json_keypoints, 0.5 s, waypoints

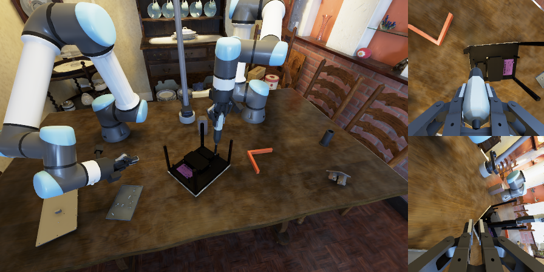R 415 -275 887, -61 63 -47, 6 63 77, 10. L 379 93 1008, -1 -5 -100, 50 -87 3, 32. Camera 957 -89 1446, -74 15 -66, 20 98 0
{"right": {"points": [488.3, -350.7, 943.5, 413.9, -284.1, 875.3, 415.7, -265.1, 898.5]}, "left": {"points": [381.0, 98.5, 1127.8, 392.4, 70.2, 1008.8, 366.2, 115.5, 1007.1]}}

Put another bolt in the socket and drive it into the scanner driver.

{"right": {"points": [499.4, -345.8, 948.3, 432.1, -288.4, 865.8, 423.4, -272.3, 889.5]}, "left": {"points": [381.0, 98.1, 1126.4, 390.1, 74.1, 1007.2, 368.8, 110.9, 1005.8]}}
